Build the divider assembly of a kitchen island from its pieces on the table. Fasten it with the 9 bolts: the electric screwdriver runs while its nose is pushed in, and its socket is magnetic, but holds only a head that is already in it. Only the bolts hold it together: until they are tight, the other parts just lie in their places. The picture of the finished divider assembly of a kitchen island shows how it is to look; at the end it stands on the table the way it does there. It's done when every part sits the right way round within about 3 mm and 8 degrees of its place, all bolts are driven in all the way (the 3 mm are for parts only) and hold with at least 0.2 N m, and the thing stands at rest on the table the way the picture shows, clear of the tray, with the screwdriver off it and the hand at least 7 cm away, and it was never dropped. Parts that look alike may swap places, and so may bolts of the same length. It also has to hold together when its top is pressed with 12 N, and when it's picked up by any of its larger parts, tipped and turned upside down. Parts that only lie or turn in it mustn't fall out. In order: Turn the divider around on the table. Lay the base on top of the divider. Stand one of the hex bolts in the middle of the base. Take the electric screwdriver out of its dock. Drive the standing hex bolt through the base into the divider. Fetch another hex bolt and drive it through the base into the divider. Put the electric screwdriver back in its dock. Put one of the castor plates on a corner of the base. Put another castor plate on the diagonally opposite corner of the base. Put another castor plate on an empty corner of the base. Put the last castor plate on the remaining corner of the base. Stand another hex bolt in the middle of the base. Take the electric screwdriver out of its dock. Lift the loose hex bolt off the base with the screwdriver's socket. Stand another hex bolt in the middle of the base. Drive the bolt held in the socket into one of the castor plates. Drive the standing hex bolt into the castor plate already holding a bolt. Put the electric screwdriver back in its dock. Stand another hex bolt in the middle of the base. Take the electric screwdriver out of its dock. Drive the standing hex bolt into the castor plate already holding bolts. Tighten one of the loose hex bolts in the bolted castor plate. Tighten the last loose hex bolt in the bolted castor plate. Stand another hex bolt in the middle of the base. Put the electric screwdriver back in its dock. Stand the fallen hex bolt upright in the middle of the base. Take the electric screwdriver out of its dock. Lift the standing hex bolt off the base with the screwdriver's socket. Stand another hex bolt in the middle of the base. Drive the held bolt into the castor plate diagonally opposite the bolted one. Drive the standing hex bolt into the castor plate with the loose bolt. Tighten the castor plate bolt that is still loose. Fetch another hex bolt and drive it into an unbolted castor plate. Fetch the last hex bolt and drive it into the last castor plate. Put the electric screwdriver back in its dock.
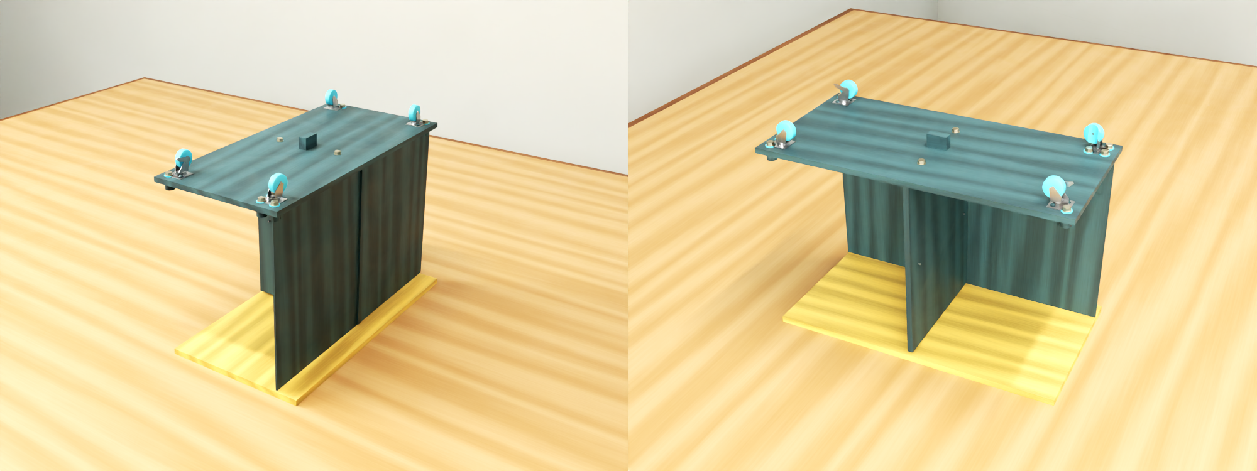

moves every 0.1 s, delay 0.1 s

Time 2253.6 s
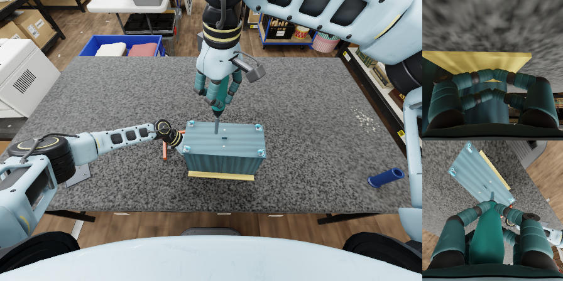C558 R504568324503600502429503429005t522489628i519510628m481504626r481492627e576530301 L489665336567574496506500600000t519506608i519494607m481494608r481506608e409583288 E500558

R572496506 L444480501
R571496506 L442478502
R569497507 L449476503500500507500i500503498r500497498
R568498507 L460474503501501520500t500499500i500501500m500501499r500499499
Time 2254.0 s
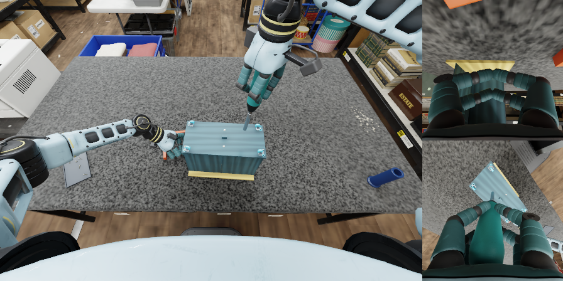C558 R527567327503600502429503429005t522489628i519510628m481504626r481492627e593533295 L472659337567574497505499600000t519506608i519494607m481494608r481506608e398578284 E500558

R569498507 L473471502501501532500t500504501i500495501m500496501r500504501
R570498506 L483470502502500540500t500503501i500497501m500497501r500503501
R571498506 L489472502503500539500t500505501i500495501m500495501r500505501
R570499506500499499500 L493477501503499534500
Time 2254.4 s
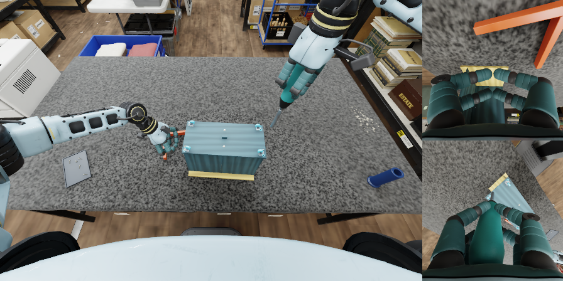C558 R548567330503600501429503429005t522489628i519510628m481504626r481492627e607536285 L462651338541591497507500600002t519509609i519491608m481491609r481509609e394567285 E500558

R562499505 L496483501502500524500
R550499504 Li500498500
R533499503 Lr500501500
hold
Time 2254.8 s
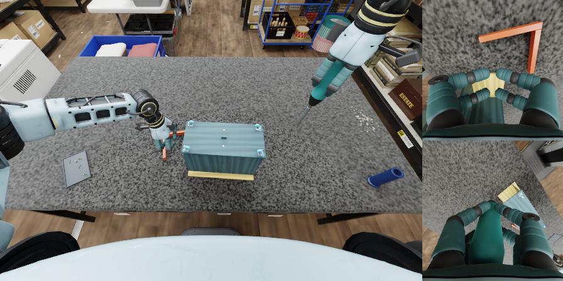C558 R567567332503600501430503429005t522489628i519510628m481504626r481492627e614539276 L459646338517599499506500600007t519512610i519488609m481488609r481512609e397560291 E500558

hold
hold
hold
R500498499500500499500
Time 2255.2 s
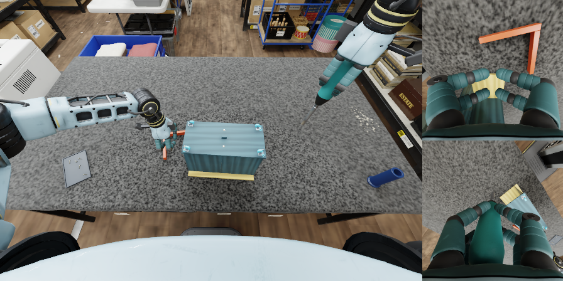C558 R570567332504600501430503429005t522489628i519510628m481504626r481492627e616540274 L459646338515599499507500600008t519512610i519488609m481488609r481512609e398559291 E500558

hold
hold
hold
hold
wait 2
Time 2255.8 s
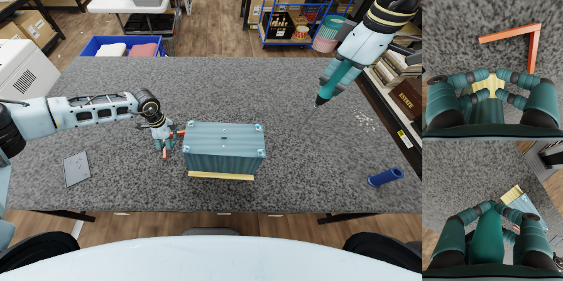C558 R570567332504600501430504429005t522489628i519510628m481504626r481492627e616539274 L459646338515599499507500600008t519512610i519488609m481488609r481512609e398559291 E500558

hold
hold
hold
hold
L499499499
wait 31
R503499497
R513500494
R527501490
R543502486
R554503483
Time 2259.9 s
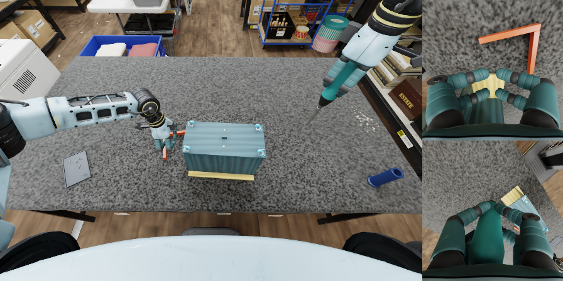C558 R574568331505600501430504429005t522489628i519510628m481504626r481492627e617540271 L459646338515599499507500600008t519512610i519488609m481488609r481512609e398559291 E500558

R560503481
R561503480
R561503479
R560504478
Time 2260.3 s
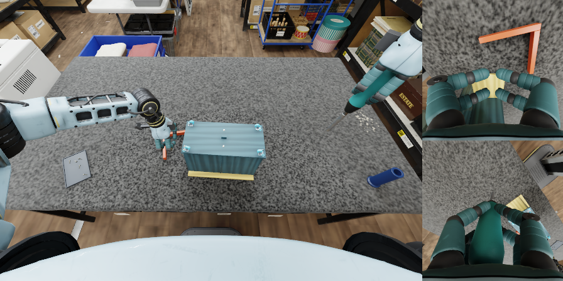C558 R591569326504600501430504429005t522489628i519510628m481504626r481492627e623543260 L459646338515599499507500600008t519512610i519488609m481488609r481512609e398559291 E500558

R560504478
R561504479
R562504481
R562505481
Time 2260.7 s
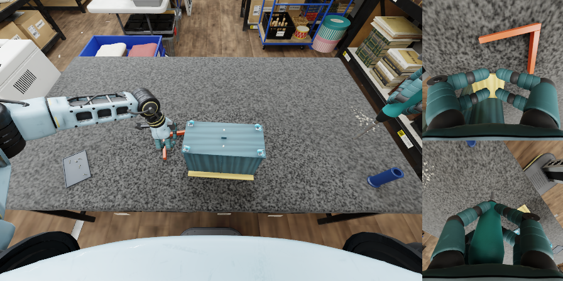C558 R611571320504600501430504429005t522489628i519510628m481504626r481492627e625545248 L459646338515599499507500600008t519512610i519488609m481488609r481512609e398559291 E500558

R562508481
R561511480
R559516481e501506486
R556522482 Le501497502
